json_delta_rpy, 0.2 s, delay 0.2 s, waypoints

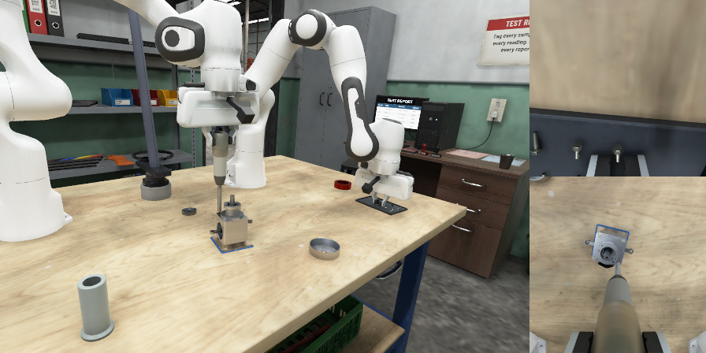R 400 -2 262, 0 0 -100, 0 -100 0, 37. L 512 589 16, 0 0 -100, -100 2 0, 10. Camera 1004 -402 389, -71 64 -28, 66 75 5

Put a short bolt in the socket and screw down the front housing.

{"right": {"position": {"x": -0.5, "y": -0.1, "z": -3.3}, "rotation": {"roll": 0.1, "pitch": 0.0, "yaw": 0.2}, "grip": 0.00}, "left": {"position": {"x": 0.9, "y": 0.4, "z": 0.2}, "rotation": {"roll": 0.0, "pitch": 0.0, "yaw": 0.8}, "grip": 0.00}}
